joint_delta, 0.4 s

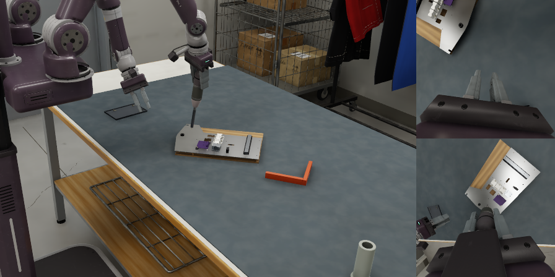R joints 5 28 28 92 30 24 -33, 511 -186 250, 22 17 -96, 4 -98 -17, 36. L joints 2 47 51 70 83 30 -21, 445 89 72, 12 -49 -86, -85 41 -35, 24. Torso joints 810. Base. Camera -430 -1482 845, 54 71 -45, 80 -59 2

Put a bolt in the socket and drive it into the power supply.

R483600432452210466817490 L496492474493356386411500 B500500500
